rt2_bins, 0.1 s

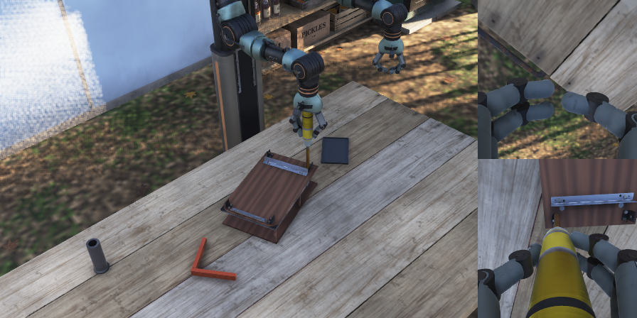R 562 -242 984, -1 1 -100, -93 -36 1, 23, tips 0 -22 144, 12 20 147, -12 18 146. L 423 321 901, 0 0 -100, -78 -62 0, 6, tips 0 12 129, 12 -11 130, -12 -11 131. Base. Camera 1557 -1214 2012, -64 45 -63, 62 78 -8

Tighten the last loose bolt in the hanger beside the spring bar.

0 128 128 127 128 128 128 238 128 128 128 128 128 128 128 128 128 128 128 128 128 128 128 243 128 128 128 128 128 128 128 128 128 128 128 128
